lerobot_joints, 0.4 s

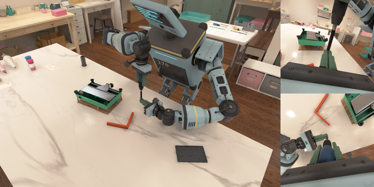R joints 139 8 -86 91 -73 96 -86, 455 33 244, 1 0 -100, -17 -99 -1, 34. L joints 85 47 -73 102 -27 44 -93, 457 43 111, -13 -99 -8, -99 13 0, 1. Torso joints 340. Base. Camera 1126 597 827, -61 -52 -60, -65 76 1
{"right_j1.pos": 139.0, "right_j2.pos": 7.9, "right_j3.pos": -86.2, "right_j4.pos": 90.6, "right_j5.pos": -73.1, "right_j6.pos": 95.7, "right_j7.pos": -85.9, "right_grip.pos": 31, "left_j1.pos": 84.8, "left_j2.pos": 46.9, "left_j3.pos": -73.0, "left_j4.pos": 102.5, "left_j5.pos": -27.1, "left_j6.pos": 44.4, "left_j7.pos": -93.2, "left_grip.pos": 1, "t1.pos": 339.6, "forward.pos": 0.0, "left.pos": 0.0, "turn_left.pos": 0.0}

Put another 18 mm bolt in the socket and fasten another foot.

{"right_j1.pos": 139.2, "right_j2.pos": 7.9, "right_j3.pos": -86.0, "right_j4.pos": 90.6, "right_j5.pos": -72.8, "right_j6.pos": 96.1, "right_j7.pos": -85.7, "right_grip.pos": 0, "left_j1.pos": 84.5, "left_j2.pos": 46.9, "left_j3.pos": -72.7, "left_j4.pos": 102.5, "left_j5.pos": -26.8, "left_j6.pos": 44.5, "left_j7.pos": -93.4, "left_grip.pos": 0, "t1.pos": 339.6, "forward.pos": 0.0, "left.pos": 0.0, "turn_left.pos": 0.0}
